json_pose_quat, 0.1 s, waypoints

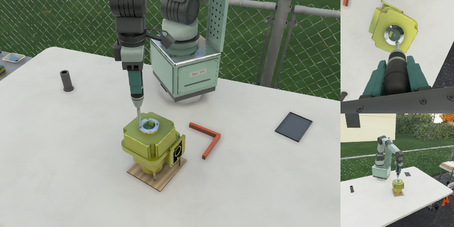R 322 360 358, 0 0 -100, 41 91 0, 36. Camera 514 995 810, -32 -69 -65, -91 42 0
{"arm": {"position": [0.322, 0.360, 0.358], "rotation": [0.001, 0.208, 0.978, 0.000], "gripper": 0.036}}

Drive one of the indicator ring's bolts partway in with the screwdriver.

{"arm": {"gripper": 0.001}}
